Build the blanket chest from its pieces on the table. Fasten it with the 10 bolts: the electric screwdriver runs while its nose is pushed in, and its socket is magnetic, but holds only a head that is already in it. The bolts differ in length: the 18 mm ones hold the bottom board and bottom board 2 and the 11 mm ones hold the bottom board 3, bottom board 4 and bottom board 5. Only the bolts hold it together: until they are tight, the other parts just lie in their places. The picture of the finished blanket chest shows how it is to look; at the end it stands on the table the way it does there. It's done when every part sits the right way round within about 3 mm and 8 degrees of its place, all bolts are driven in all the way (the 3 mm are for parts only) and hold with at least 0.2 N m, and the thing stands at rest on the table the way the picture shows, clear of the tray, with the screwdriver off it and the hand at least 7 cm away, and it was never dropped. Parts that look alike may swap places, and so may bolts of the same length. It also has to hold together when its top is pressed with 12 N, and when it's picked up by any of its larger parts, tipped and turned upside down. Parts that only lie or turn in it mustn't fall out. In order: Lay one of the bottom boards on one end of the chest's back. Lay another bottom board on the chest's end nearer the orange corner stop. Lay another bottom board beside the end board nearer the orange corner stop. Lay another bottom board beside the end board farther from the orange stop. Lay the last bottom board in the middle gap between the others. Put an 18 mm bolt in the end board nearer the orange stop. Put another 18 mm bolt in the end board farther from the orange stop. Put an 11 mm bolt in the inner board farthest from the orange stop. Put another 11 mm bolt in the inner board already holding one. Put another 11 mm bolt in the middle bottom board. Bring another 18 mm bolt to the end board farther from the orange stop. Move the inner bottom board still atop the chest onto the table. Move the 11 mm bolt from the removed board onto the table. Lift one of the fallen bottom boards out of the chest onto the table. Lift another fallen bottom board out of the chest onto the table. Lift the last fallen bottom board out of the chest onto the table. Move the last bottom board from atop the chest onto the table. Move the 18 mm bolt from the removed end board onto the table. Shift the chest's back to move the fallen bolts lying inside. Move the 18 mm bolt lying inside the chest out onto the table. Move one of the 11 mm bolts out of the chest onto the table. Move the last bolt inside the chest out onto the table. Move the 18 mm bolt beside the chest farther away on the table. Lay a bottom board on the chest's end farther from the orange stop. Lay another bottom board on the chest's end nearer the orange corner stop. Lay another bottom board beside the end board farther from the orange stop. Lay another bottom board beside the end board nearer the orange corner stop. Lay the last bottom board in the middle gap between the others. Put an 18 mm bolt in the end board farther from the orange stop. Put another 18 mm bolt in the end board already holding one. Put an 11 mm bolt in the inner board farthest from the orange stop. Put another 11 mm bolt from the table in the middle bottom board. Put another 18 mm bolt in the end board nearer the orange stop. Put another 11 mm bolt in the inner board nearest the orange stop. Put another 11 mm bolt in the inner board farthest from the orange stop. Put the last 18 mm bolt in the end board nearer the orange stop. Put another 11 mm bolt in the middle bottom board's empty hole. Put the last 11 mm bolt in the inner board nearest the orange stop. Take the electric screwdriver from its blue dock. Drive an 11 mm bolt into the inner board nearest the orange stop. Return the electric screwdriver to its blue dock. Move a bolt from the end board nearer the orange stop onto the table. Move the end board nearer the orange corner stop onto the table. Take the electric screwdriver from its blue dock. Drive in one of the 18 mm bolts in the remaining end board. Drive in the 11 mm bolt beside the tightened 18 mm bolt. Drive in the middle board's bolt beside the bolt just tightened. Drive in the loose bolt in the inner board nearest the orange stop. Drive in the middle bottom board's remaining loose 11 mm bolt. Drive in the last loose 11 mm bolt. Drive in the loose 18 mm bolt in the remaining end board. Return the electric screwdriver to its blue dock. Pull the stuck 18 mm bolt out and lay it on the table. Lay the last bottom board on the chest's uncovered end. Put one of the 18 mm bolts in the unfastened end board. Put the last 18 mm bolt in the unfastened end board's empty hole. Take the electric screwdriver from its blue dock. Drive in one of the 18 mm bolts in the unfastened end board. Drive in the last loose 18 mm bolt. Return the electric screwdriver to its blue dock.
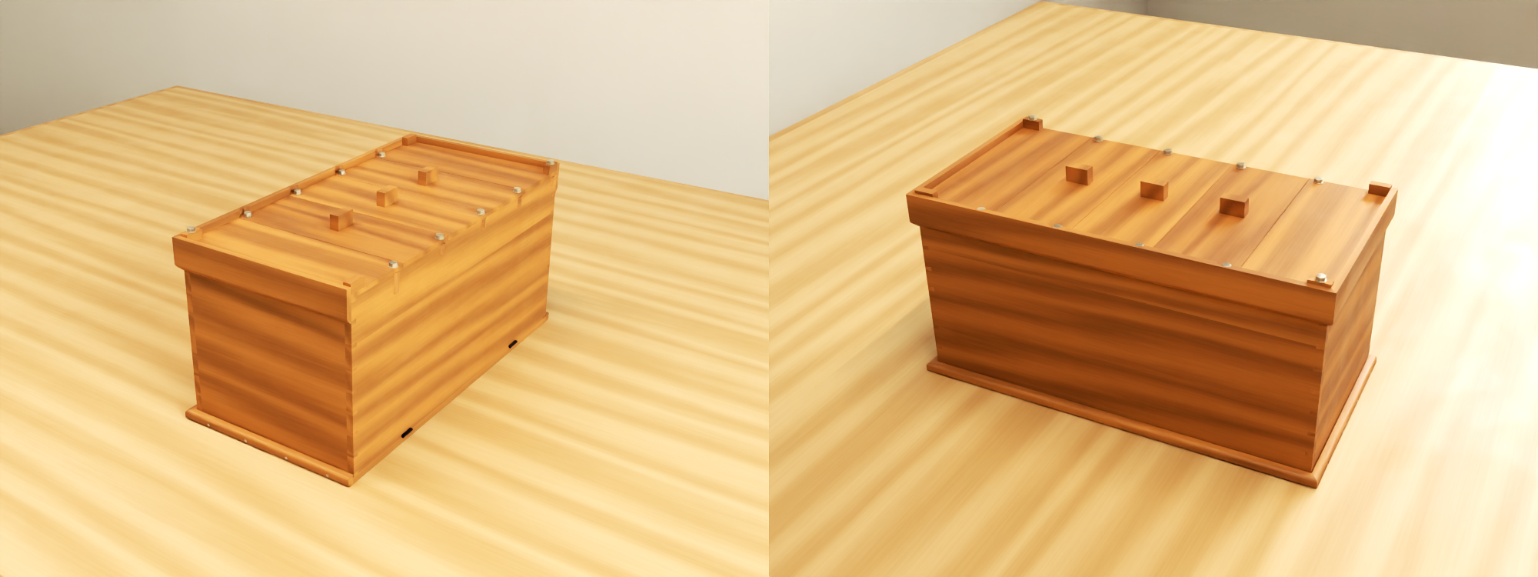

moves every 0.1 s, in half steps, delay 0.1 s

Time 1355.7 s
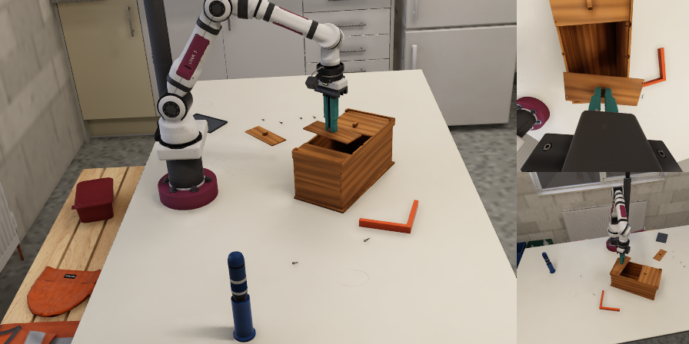C529 R535694641499600499573500432007

R506540534502484498500
R503528518502492498500
R502514506502496500500
hold
hold
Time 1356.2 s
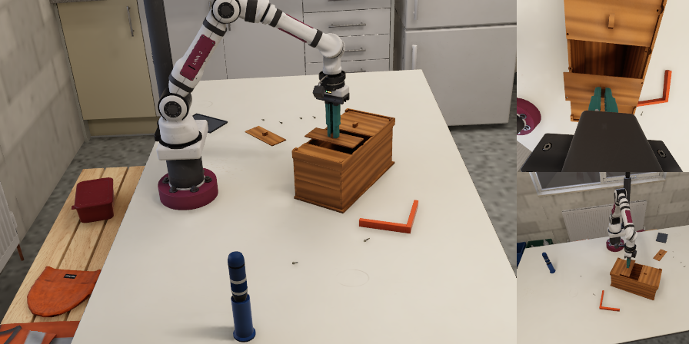C529 R537703649500600500581500442007

hold
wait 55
R500504500
R500510498
R500514498
R500516498
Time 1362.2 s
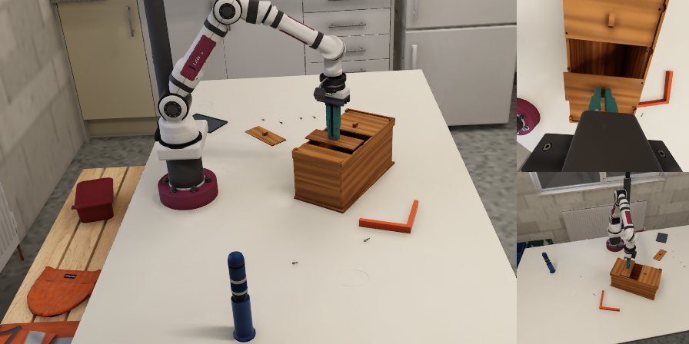C529 R537705649499600500582501442007

R500516496
R502512494
R502508494
R502504494
R500502494
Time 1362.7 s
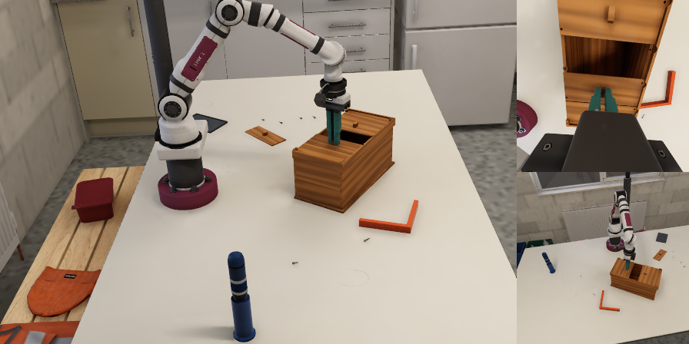C529 R537707648499600500582501442007

hold
hold
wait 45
R502502496500500500509
hold
R500502498500500498515
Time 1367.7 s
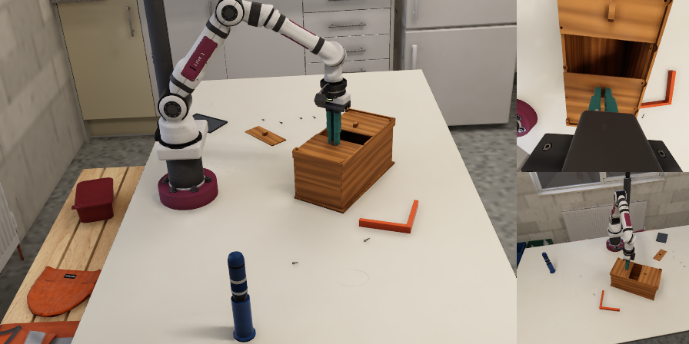C529 R537707647499600500582501442007

R502502496498500498506
hold
hold
hold
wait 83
R500496500
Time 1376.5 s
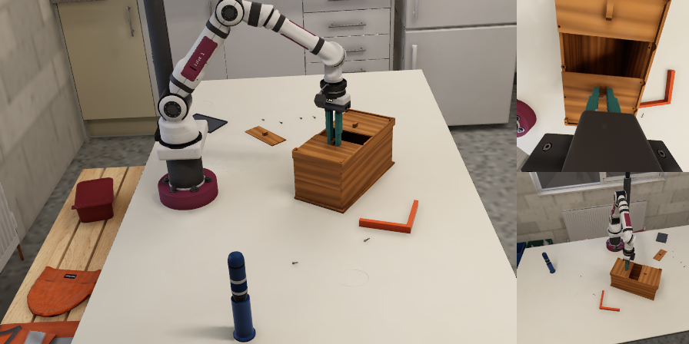C529 R537708647500600500582500442013

R500488500
R498478502
R496468506500502500511
R491460519
R484458533500504500500
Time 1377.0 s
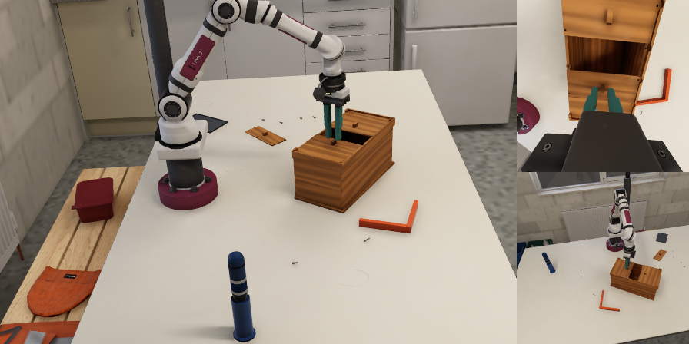C529 R536702648500600500581500442024

R473464554500506500500
R462474570500508502500
R456490582502508502500
R457506586502508500500
R453520591502508500500
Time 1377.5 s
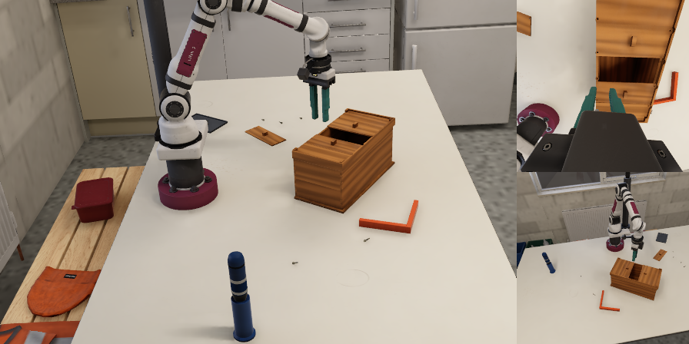C529 R528696664500600499578499437024

R449530591502508502500
R449536591502508502500
R451540591502506502500
R455544589502506502500
R457546588502506502500
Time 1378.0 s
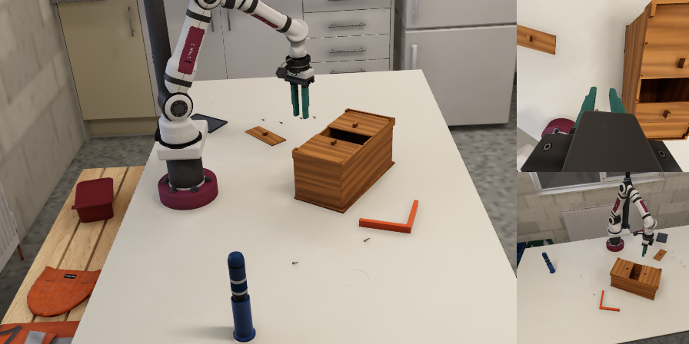C529 R515704688500600499573499432024

R459550586502506500500
R457552584502506500500
R457554584504506500500
R455556589504506502500
R453556591504506502500
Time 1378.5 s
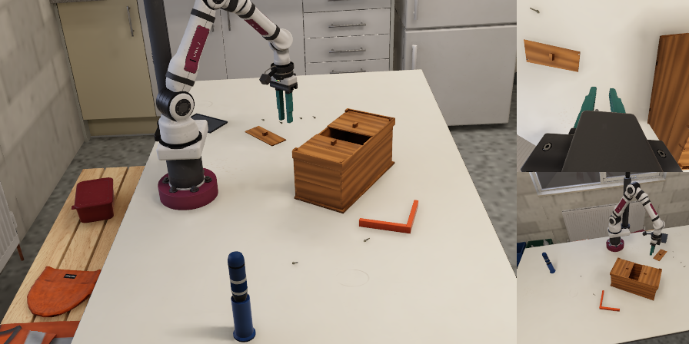C529 R504717710500600499569499428024

R451556591502508500500
R453554587502508500500
R456552582504508500500
R460546576504508500500
R464540568504508502500
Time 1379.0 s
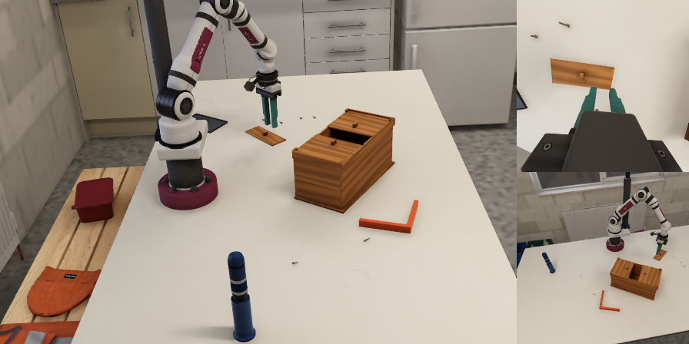C529 R492731732501600499564499423024

R473530554504506502500
R484520537
R491510521502502500500
hold
hold
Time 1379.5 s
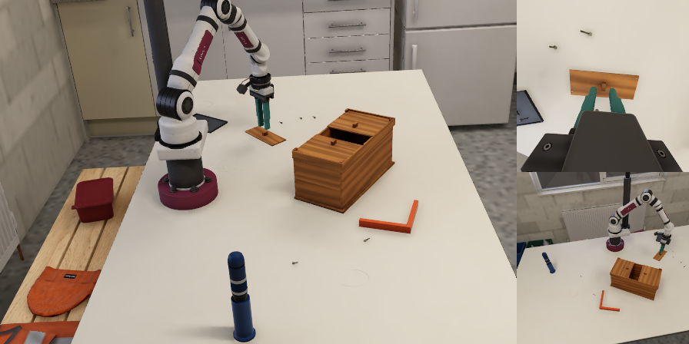C529 R487737742500600499561499421024

hold
hold
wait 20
R500500500500500500496
R502504500
R502508500
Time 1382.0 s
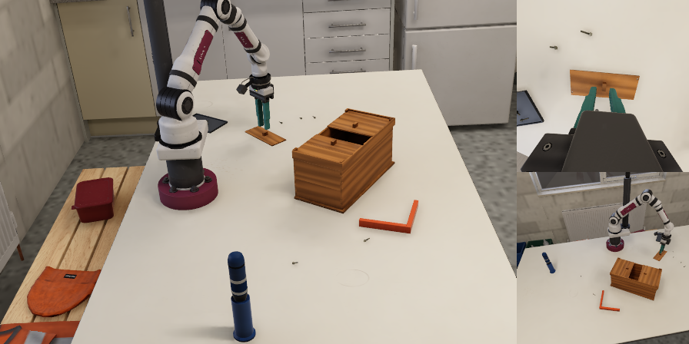C529 R487737742500600500561500421022

R502514498
R502520498
R500524498
R498522498
R498516498
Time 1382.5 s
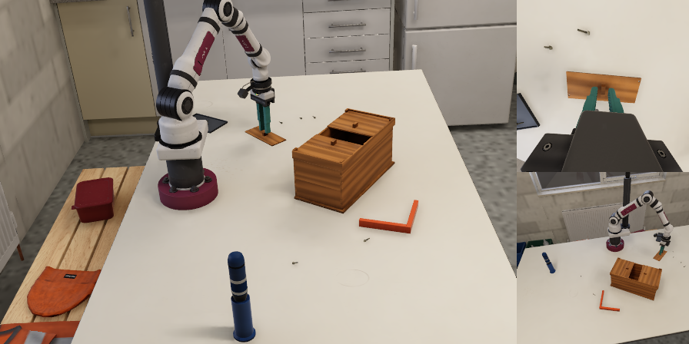C529 R487741741500600500561500421020

R500510500
hold
hold
R500500500500500500480
hold
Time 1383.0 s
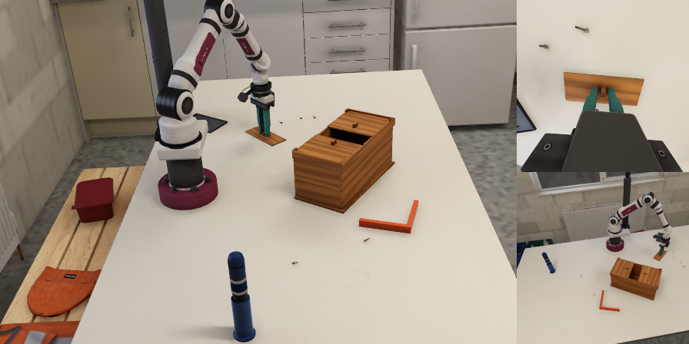C529 R487743741500600500561500421020

hold
hold
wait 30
R500496500
R500488500
R502474496
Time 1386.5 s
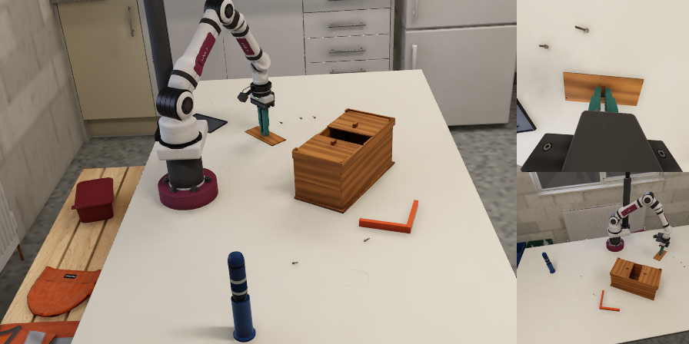C529 R487743741500600500561500421007

R507456488500498500500
R515440477500496500500
R522426463500494500500
R529420448498494500500
R539420440498492500500
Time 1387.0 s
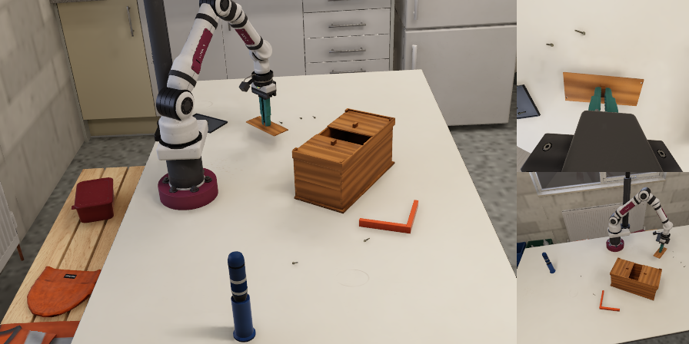C529 R490730737500600501563501422007

R548424433496492500500
R552430425496492500500
R556436423498494500500
R560444421498494500500
R562448419496492500500
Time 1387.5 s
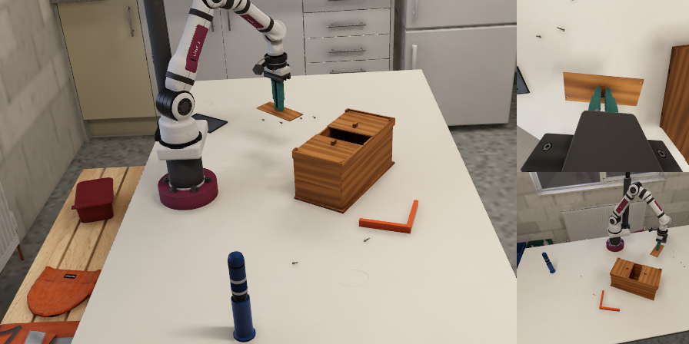C529 R502711719500600501568501427007

R559450415496492498500
R559452415498494498500
R562458417498494498500
R563468414496492500500
R565474410496492500500
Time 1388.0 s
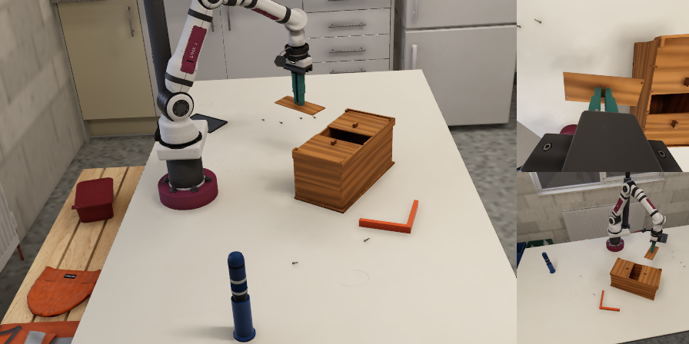C529 R518698698500600501572501431007

R567480408498492498500
R565488408498492498500
R561500411498492498500
R559514411498490498500
R554526419498490498500
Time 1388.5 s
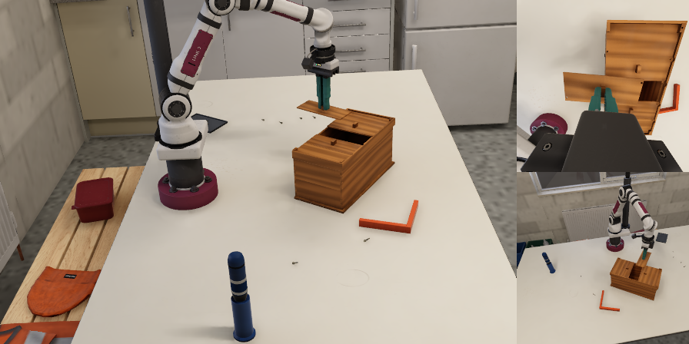C529 R534694675499600501577501436007

R545536435498492498500
R534538456498494498500
R523532475498496498500
R511520489
R504510496
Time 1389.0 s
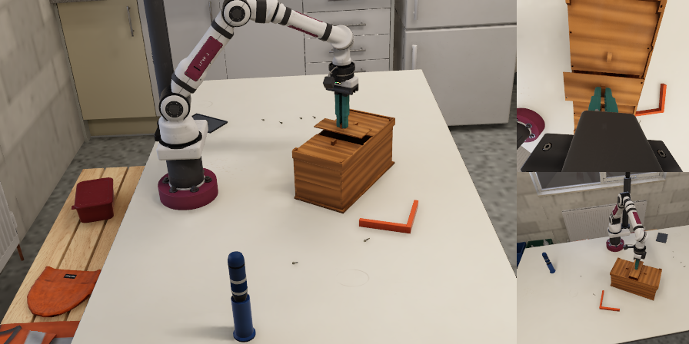C529 R544702660500600500581500442007

hold
hold
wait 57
R500502502
R500506502
R500512502
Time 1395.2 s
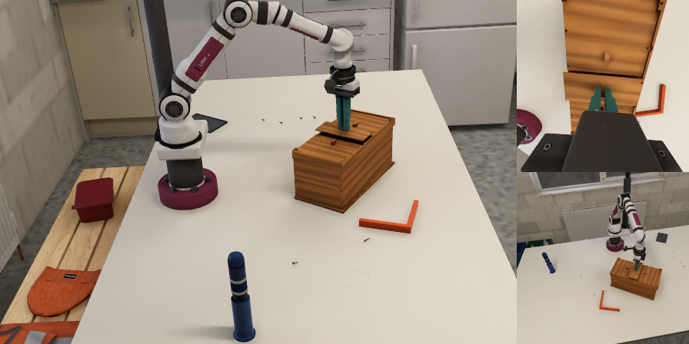C529 R545704660500600500581500442007

R502514500
R502514498
R502510498
R504506498
R504504498
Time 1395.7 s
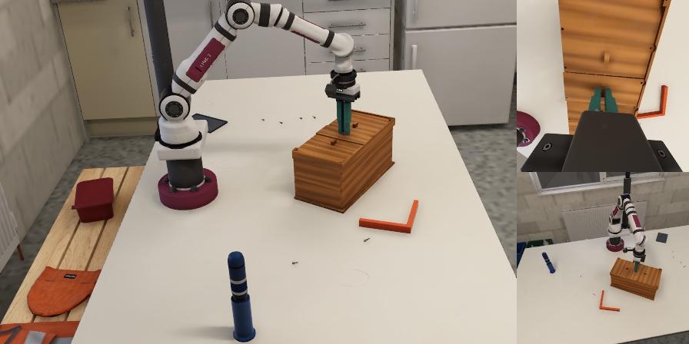C529 R545707660500600500581500442007

R504504498
hold
R502502500
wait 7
R502500498500500500509
hold
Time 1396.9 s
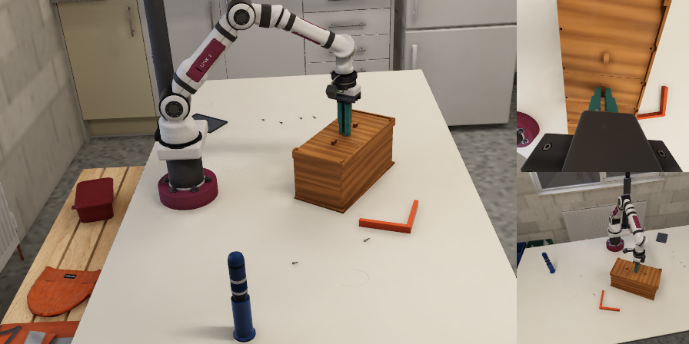C529 R546707660500600500581500442007

R502500498500500498514
R502502498500500498505
R502500498
hold
R502500500
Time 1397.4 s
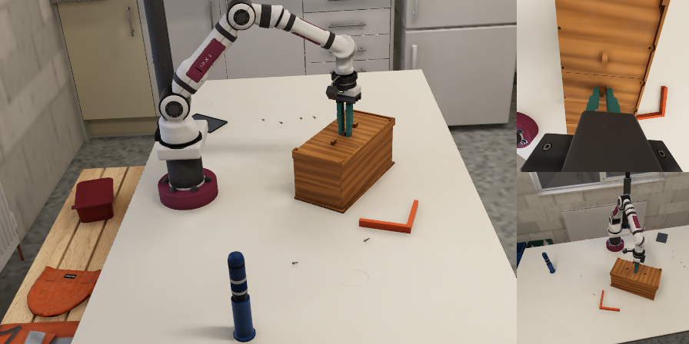C529 R546707659501600500581500442012

hold
hold
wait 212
R500498500
R500494500
R498484500
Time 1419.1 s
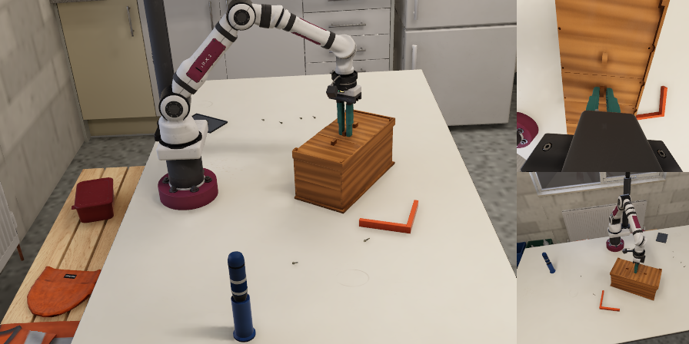C529 R546707659501600500581500442012

R496474502500502500500
R494464508504508500510
R493458516508516498500
R490460529514526497500
R484466543520536499500
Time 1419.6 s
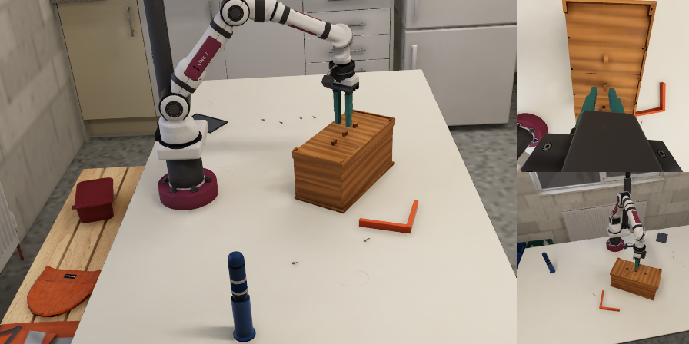C529 R545699662502600504577501436022

R479476559524544501500
R474488572526548505500
R470498580529550508500
R467506588529548510500
R461516594529546514500
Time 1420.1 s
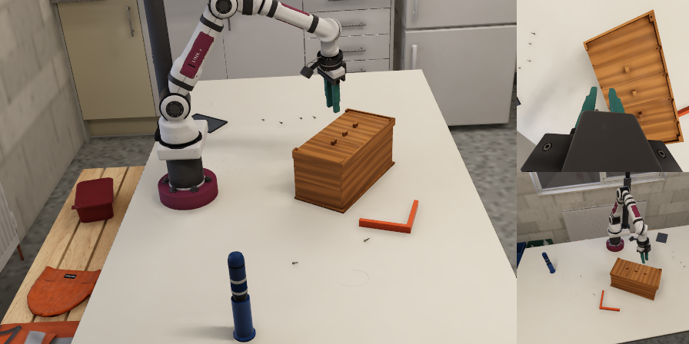C529 R538695679505597524544519412022

R457526598529546518500
R457534598529544522500
R461538596527540525500
R461542596526538529500
R459544598526536531500
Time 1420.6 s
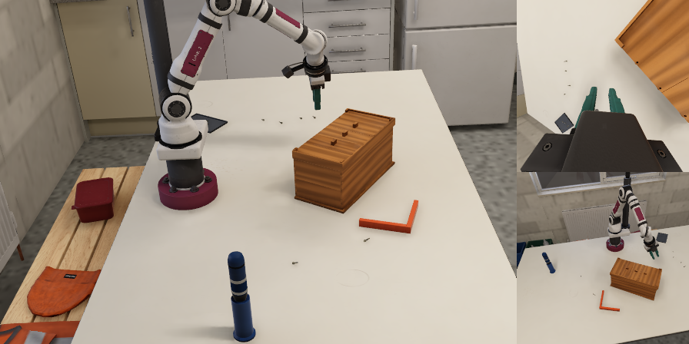C529 R528703704502590544503544410022

R457542598524534533500
R457544594522534535500
R459548590520532537500
R461552586518530539500
R463554586516528543500
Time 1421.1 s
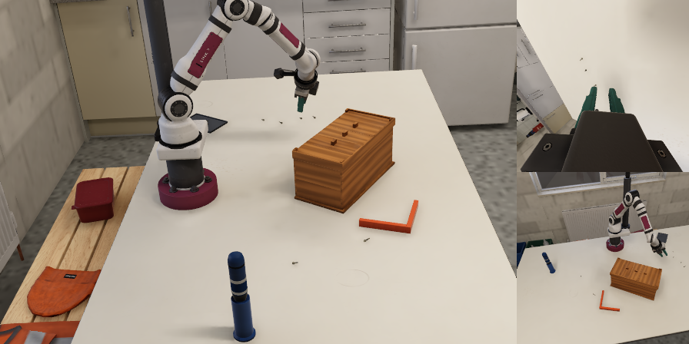C529 R517714729492579560462553425022

R465558584516528545500
R464558580515528547500
R464554574511526549500
R468550568509524552500
R471548562507522554500
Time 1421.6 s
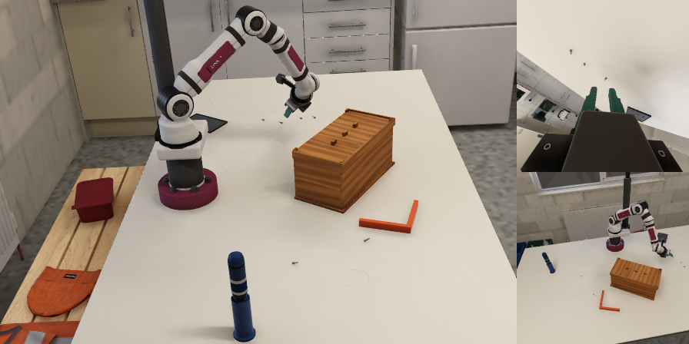C529 R508728750477565572426536443022

R475544551505518552500
R478538543503514546500
R484528531502512536500
R487518519501508524500
R493510510501504514500
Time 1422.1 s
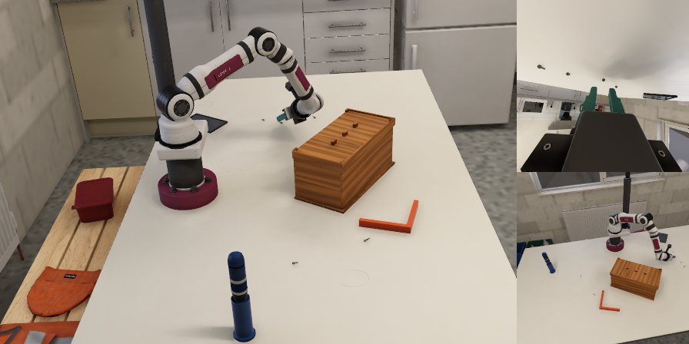C529 R503737761463551577411504455022

R498506504500502506500
hold
hold
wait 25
R500500502500500500488
R500502502
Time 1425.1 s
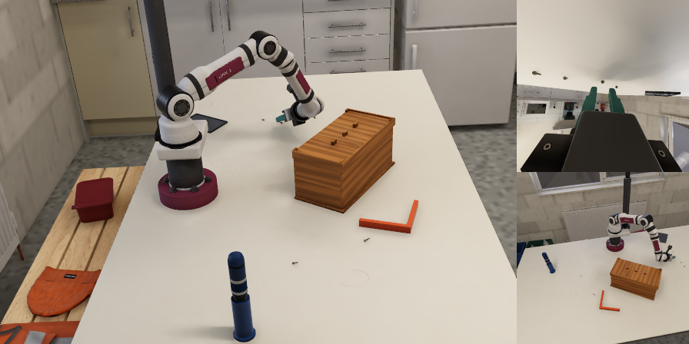C529 R502738762462550578410500456022

R500504504
R498508506
R496510508
R494512508
R496512508
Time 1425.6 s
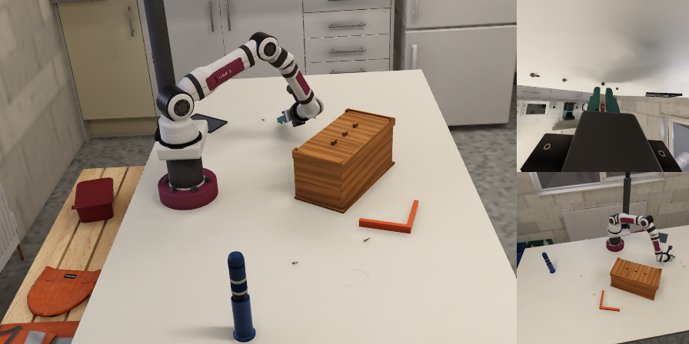C529 R502740764462550578410500456010

R496512504
R498508502
hold
R500502502
R500502500500500500490
